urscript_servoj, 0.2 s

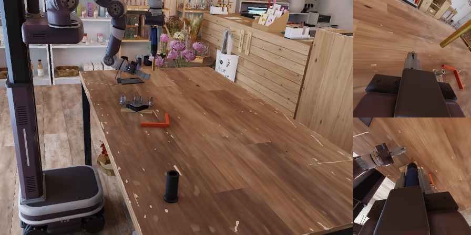R joints -16 33 21 79 2 44 -46, 508 -58 1098, 2 3 -100, 87 -50 0, 35. L joints -23 83 24 87 -3 -84 18, 494 -1 875, 84 -40 -36, -29 -91 31, 3. Torso joints 866. Base. Camera -26 -1707 1426, 35 84 -40, 93 -36 7
servoj([-0.2737, 0.5825, 0.3747, 1.3785, 0.0396, 0.7712, -0.7987]) # right
rq_move(161) # right
servoj([-0.3948, 1.4483, 0.4268, 1.5244, -0.0501, -1.4653, 0.3226]) # left
rq_move(248) # left
set_torso([0.866])
set_base([0.000, 0.000, 0.0000])

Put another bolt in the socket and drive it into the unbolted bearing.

servoj([-0.2717, 0.5798, 0.3744, 1.3799, 0.0448, 0.7724, -0.8054]) # right
rq_move(190) # right
servoj([-0.4605, 1.4949, 0.4220, 1.4488, -0.0556, -1.5279, 0.0760]) # left
rq_move(255) # left
